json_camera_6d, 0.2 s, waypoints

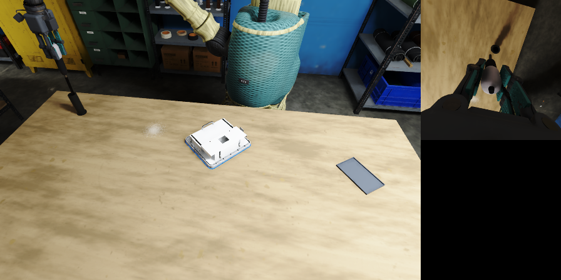R -615 -350 903, -7 68 73, 21 -71 68, 33. Base. Camera 750, -1 -68 -73
{"arm": {"position": [-0.615, -0.350, 0.903], "rotation": [-0.975, -0.200, 0.095, 0.211, -0.705, 0.677], "gripper": 0.033}, "base": [0.000, 0.000, 0.000]}

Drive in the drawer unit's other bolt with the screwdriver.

{"arm": {"position": [-0.565, -0.334, 0.889], "rotation": [-0.949, -0.297, 0.102, 0.284, -0.676, 0.680], "gripper": 0.023}, "base": [0.000, 0.000, 0.000]}
